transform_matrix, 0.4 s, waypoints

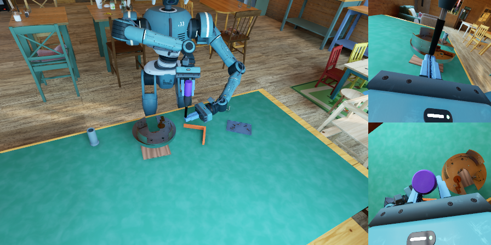R 531 33 303, 58 -6 -82, -9 -100 1, 35. L 527 42 143, 25 -95 -17, -97 -26 0, 3. Base. Camera 1368 -167 876, -73 17 -66, 18 98 6
right matrix: 0.813 -0.092 0.575 0.531 -0.072 -0.996 -0.058 0.033 0.578 0.006 -0.816 0.303; gripper: 0.035
left matrix: 0.047 -0.966 0.252 0.527 -0.167 -0.257 -0.952 0.042 0.985 0.003 -0.174 0.143; gripper: 0.003
base: 0.000 0.000 0.000

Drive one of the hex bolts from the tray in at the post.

right matrix: 0.811 -0.092 0.578 0.532 -0.077 -0.996 -0.050 0.032 0.580 -0.004 -0.814 0.303; gripper: 0.001
left matrix: 0.047 -0.967 0.251 0.527 -0.165 -0.255 -0.953 0.041 0.985 0.003 -0.172 0.144; gripper: 0.000
